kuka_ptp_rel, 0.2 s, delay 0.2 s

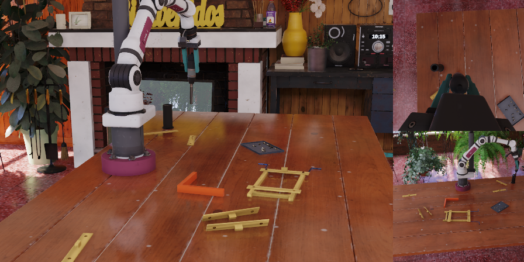R joints -79 35 69 -15 68 -23, 92 541 252, 1 31 -95, 99 -13 -3, 33. Camera 556 -1611 514, -20 95 -23, 98 20 -1

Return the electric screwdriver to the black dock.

PTP_REL {A1 -4.01, A2 1.61, A3 -3.65, A4 -2.08, A5 2.44, A6 0.94}
GRIP(0.8)
